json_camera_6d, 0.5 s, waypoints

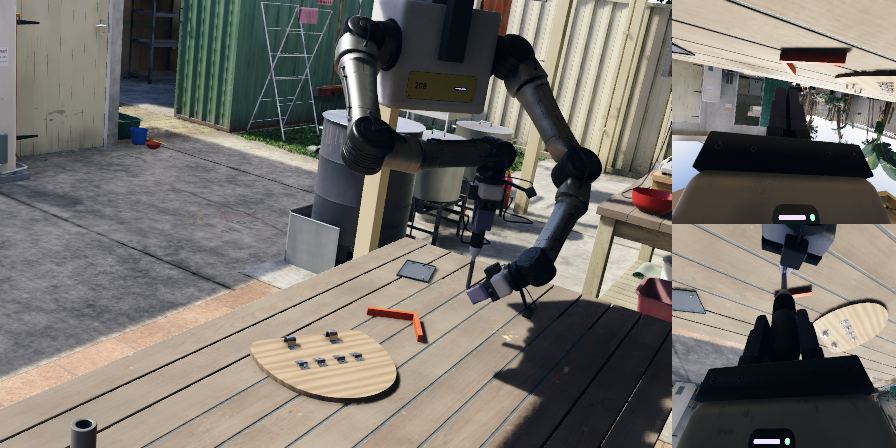R 353 -4 1829, -13 94 30, 2 31 -95, 31. L 344 177 1878, -77 44 46, -40 23 -89, 2. Base. Camera 801, 13 -94 -30
{"right": {"position": [0.353, -0.004, 1.829], "rotation": [0.991, 0.119, 0.055, 0.016, 0.307, -0.952], "gripper": 0.031}, "left": {"position": [0.344, 0.177, 1.878], "rotation": [0.494, 0.869, 0.001, -0.401, 0.229, -0.887], "gripper": 0.002}, "base": [0.000, 0.000, 0.000]}

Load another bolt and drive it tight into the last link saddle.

{"right": {"position": [0.353, -0.005, 1.828], "rotation": [0.991, 0.109, 0.083, 0.046, 0.311, -0.949], "gripper": 0.000}, "left": {"position": [0.344, 0.178, 1.878], "rotation": [0.493, 0.870, 0.001, -0.402, 0.229, -0.887], "gripper": 0.016}, "base": [0.000, 0.000, 0.000]}
